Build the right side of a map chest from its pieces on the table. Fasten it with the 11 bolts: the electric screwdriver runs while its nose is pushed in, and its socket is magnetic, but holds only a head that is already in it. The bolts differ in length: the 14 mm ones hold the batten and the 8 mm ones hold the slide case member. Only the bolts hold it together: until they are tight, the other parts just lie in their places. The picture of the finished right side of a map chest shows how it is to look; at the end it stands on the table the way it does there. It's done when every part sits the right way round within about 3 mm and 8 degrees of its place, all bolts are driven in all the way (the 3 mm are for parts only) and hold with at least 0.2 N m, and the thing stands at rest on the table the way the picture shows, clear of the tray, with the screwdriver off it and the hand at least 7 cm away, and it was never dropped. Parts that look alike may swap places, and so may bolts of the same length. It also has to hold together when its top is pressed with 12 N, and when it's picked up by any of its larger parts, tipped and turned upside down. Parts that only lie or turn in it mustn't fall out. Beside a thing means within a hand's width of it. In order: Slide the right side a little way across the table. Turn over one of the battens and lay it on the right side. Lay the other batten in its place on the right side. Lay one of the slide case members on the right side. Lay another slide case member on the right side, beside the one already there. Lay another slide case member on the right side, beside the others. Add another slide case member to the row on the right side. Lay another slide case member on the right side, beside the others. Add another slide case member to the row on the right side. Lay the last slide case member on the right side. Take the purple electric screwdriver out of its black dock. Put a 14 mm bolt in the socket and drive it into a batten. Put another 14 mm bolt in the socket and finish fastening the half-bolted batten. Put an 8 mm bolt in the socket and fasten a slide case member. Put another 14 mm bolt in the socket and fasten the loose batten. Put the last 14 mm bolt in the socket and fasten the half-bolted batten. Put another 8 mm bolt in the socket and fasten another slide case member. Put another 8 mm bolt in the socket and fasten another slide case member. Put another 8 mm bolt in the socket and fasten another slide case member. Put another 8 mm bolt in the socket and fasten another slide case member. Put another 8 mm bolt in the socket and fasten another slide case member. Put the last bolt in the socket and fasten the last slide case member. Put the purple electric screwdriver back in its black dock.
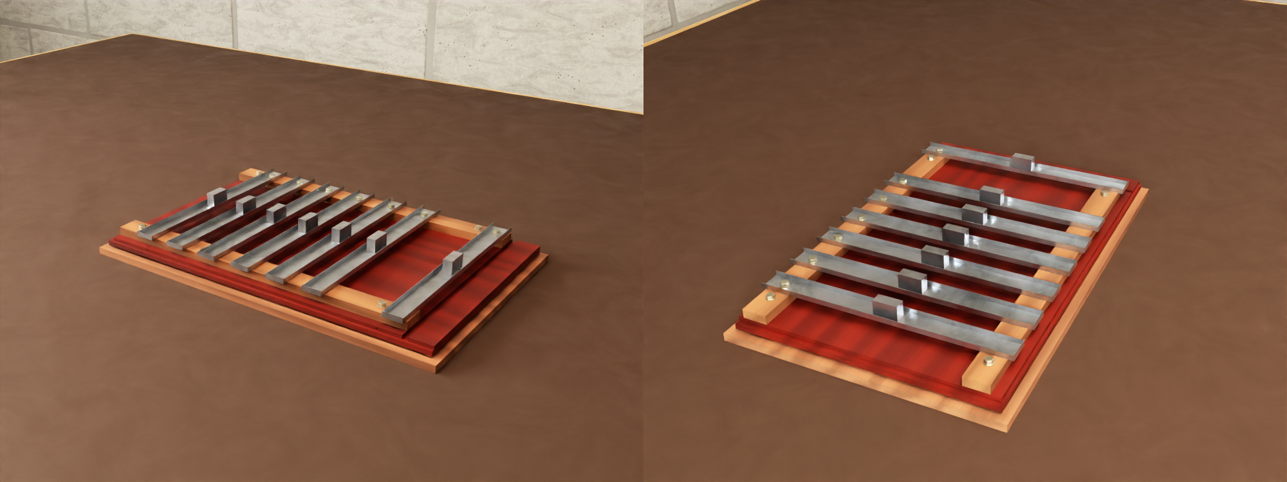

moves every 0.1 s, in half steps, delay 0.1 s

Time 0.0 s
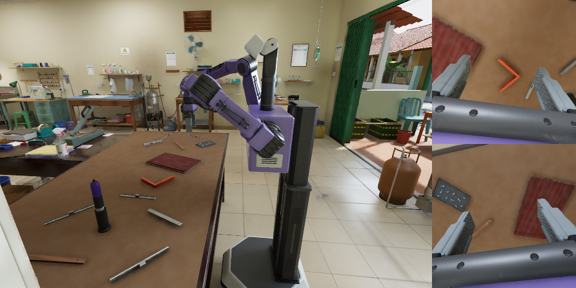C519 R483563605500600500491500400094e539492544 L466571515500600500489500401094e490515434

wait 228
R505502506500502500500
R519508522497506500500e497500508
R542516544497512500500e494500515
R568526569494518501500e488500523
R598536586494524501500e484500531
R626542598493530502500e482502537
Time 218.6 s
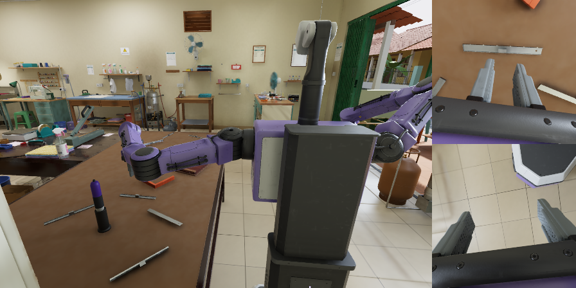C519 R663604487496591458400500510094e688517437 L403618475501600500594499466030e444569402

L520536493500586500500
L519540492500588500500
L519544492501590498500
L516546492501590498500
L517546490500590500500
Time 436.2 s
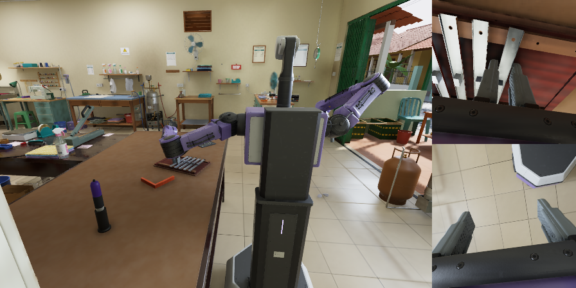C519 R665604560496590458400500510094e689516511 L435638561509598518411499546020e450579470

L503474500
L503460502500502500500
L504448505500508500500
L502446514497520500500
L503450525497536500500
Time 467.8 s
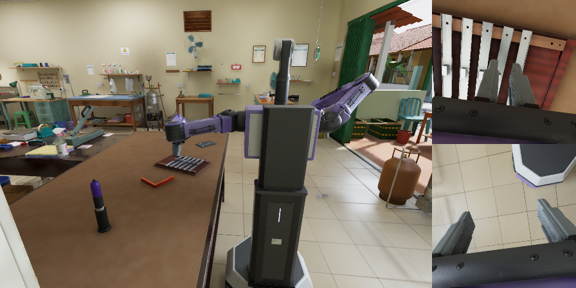C519 R667603580496590458400500509094e691516531 L435626561491598483411500546020e451566488

hold
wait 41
L504506505
L508516513501502498500
L513528522501504498500
L515536529500506500500
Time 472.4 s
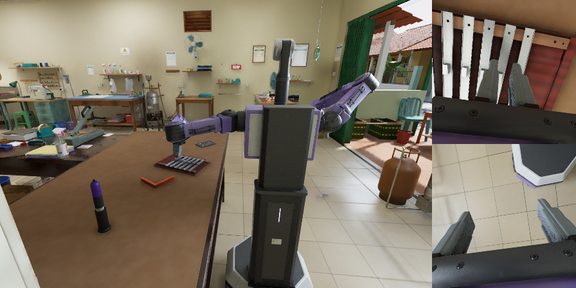C519 R667603579496591458400500509094e691516531 L436628562491598483411500546020e450566489

L515536526500506500500
L511528518
L507522510
L504520505
L502520501
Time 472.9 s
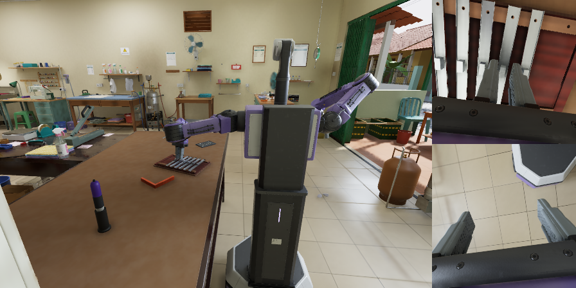C519 R667603580496591458400500509094e691516531 L438634566491598483413500549020e449568493

L500518500
L500514500
hold
hold
hold
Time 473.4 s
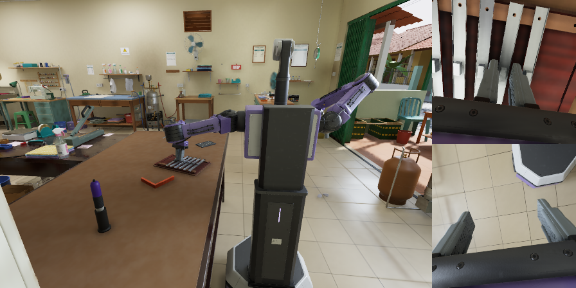C519 R667603580496591458400500509094e691516531 L438637567491598483413500549020e448569494

L500500500500500500480
hold
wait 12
L500498500500498500500
L500498500500496500500
L497498500500492500500
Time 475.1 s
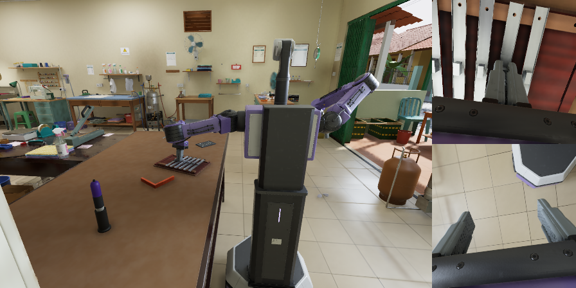C519 R667603580496591458400500509094e691516531 L438637567491598483412500548007e448569494

L497498500500492500500
L497500500
hold
L498502499
hold
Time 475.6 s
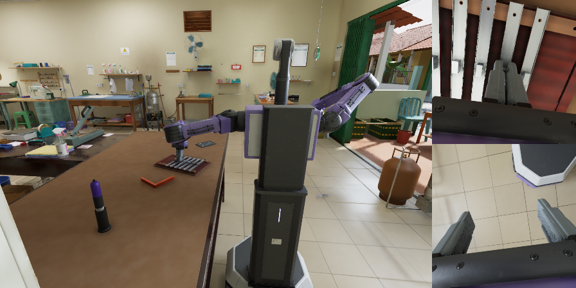C519 R667603580496591458400500509094e691516531 L438637567492598483411500545007e448570494

hold
hold
hold
hold
hold
hold
hold
hold
hold
L502500501
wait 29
L500500500500500500515
L500500500500500500508
hold
hold
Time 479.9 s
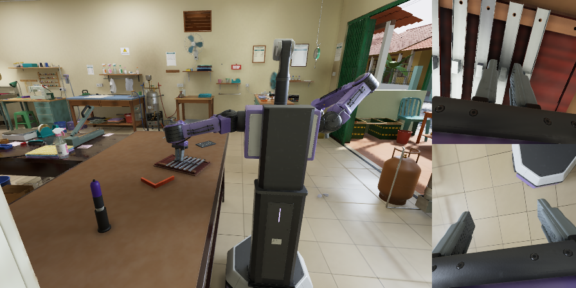C519 R667603580496591458400500509094e691516531 L438637567492598483411500545022e448570494

hold
hold
hold
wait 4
L501496498
L501490498
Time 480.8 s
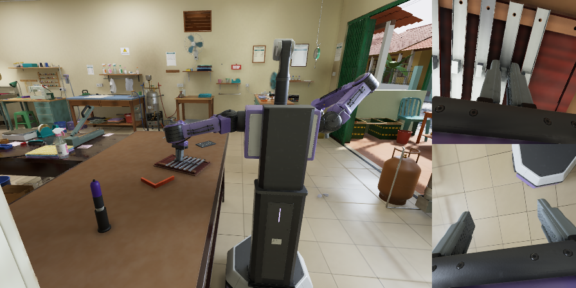C519 R667603580496591458400500509094e691516531 L438637567492598483411500545015e448570494

L501480498e498488499
L498470496
L494458491
L490452483500500500505
L487456475
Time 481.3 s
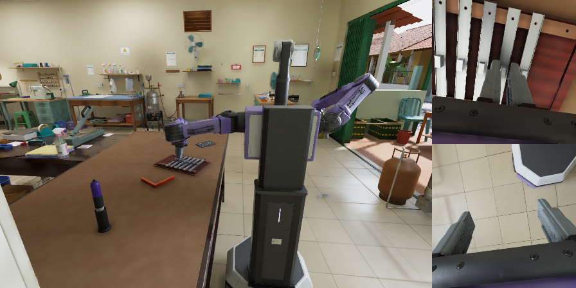C519 R666603580496590458400500509094e691517530 L438632566492598483411500545015e448568493

L486466472500502500500
L488478476
L492488484
hold
hold
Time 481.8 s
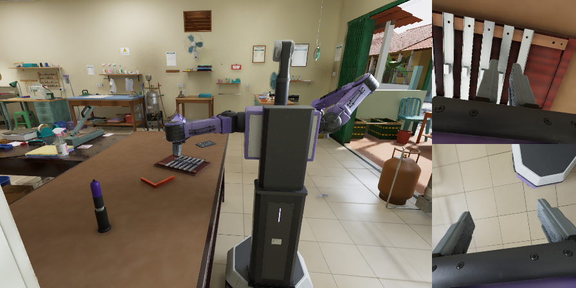C519 R667603579496591458400500509094e691517530 L435626561491598483411500546020e451566488

L498500499
hold
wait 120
B501500500
B505500500
B511500500
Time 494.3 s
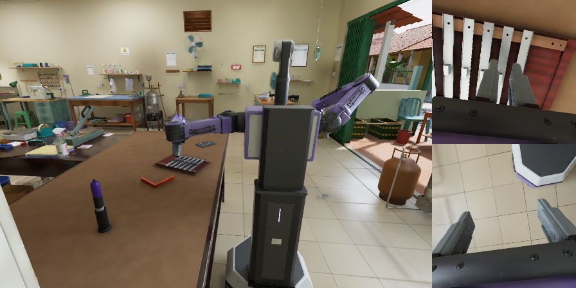C519 R667603580496591458400500509094e691517530 L435626561491598483411500546020e451566488

B519500500
B527500499
B535500499
L502500504 B542500499
B548500499
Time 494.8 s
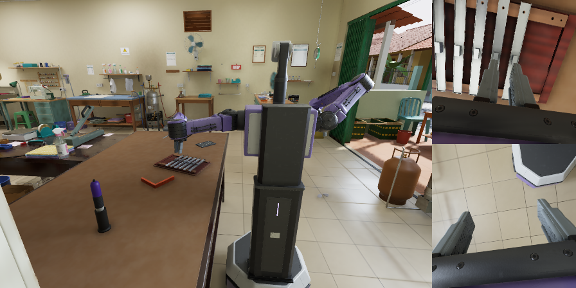C519 R668603592496591458400500509094e692517540 L436626573491598483411500546020e452566498

B554500499
R502500501 B559500499
B564500499
B568500499
B572500499
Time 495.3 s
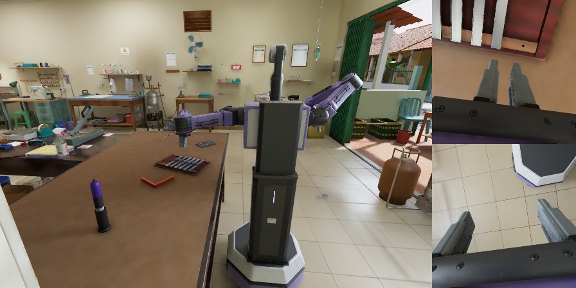C519 R671603620496591458400500510094e695517567 L440626603491598483411500546020e454566526

L500502503 B575500498
R500502500 B577500498
B578500498
B579500499
B578500498
